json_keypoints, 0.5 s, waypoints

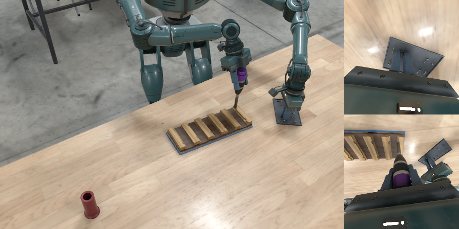R 509 125 161, 35 20 -92, -48 88 0, 36. L 566 313 15, 1 0 -100, -98 21 -1, 10. Base. Camera 1403 -338 949, -70 16 -70, 22 98 1
{"right": {"points": [467.5, 101.5, 270.5, 522.9, 100.4, 160.4, 495.7, 149.7, 160.6]}, "left": {"points": [565.0, 313.2, 135.1, 551.5, 315.8, 14.9, 580.5, 309.6, 15.2]}, "base": [0.0, 0.0, 0.000]}

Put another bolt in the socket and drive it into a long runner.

{"right": {"points": [467.5, 101.8, 265.1, 514.1, 116.4, 155.0, 504.4, 133.9, 155.0]}, "left": {"points": [565.6, 313.0, 134.0, 556.3, 314.8, 14.0, 576.5, 310.5, 14.1]}, "base": [0.1, 0.1, 0.000]}
